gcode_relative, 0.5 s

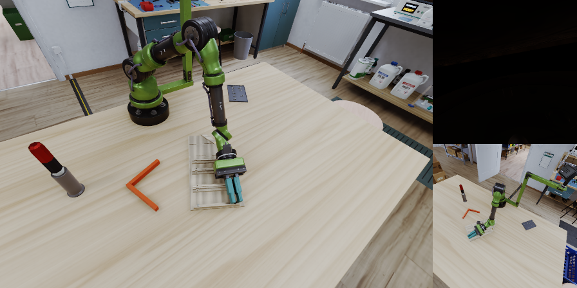R 543 41 36, 87 -38 -30, 40 92 0, 11. Camera 703 -203 584, -50 44 -74, 59 80 8

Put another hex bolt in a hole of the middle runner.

G91 G1 X-0.4 Y-2.2 Z9.1 A0.0 B0.0 C0.0 S22.1
